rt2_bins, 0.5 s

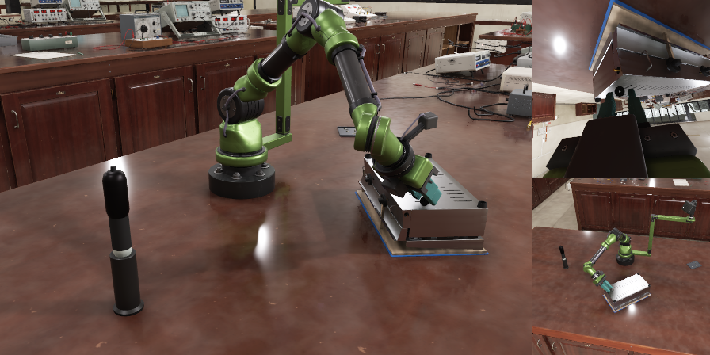R 488 -35 118, 20 73 -66, -97 26 0, 25. Camera 789 -906 479, -58 74 -35, 79 62 0

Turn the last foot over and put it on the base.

0 129 133 127 57 147 125 187
